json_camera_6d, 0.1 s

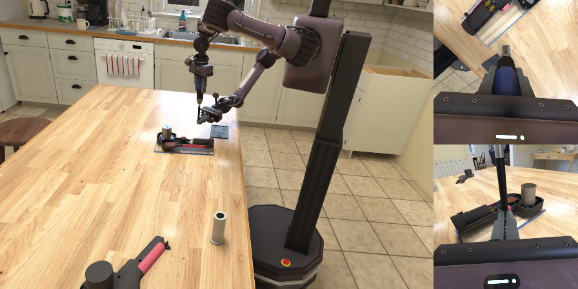R -85 -114 1499, -59 46 -66, -80 -35 48, 1. L -77 -260 1409, -5 85 52, -74 -38 55, 32. Base. Camera 725, 9 -87 -48
{"right": {"position": [-0.085, -0.114, 1.499], "rotation": [0.011, -0.815, -0.579, -0.804, -0.352, 0.480], "gripper": 0.001}, "left": {"position": [-0.077, -0.260, 1.409], "rotation": [-0.671, 0.352, -0.652, -0.740, -0.382, 0.554], "gripper": 0.032}, "base": [0.000, 0.000, 0.000]}

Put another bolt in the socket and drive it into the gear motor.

{"right": {"position": [-0.085, -0.115, 1.499], "rotation": [0.012, -0.816, -0.578, -0.804, -0.352, 0.480], "gripper": 0.000}, "left": {"position": [-0.076, -0.260, 1.408], "rotation": [-0.410, 0.456, -0.790, -0.910, -0.268, 0.318], "gripper": 0.000}, "base": [0.000, 0.000, 0.000]}
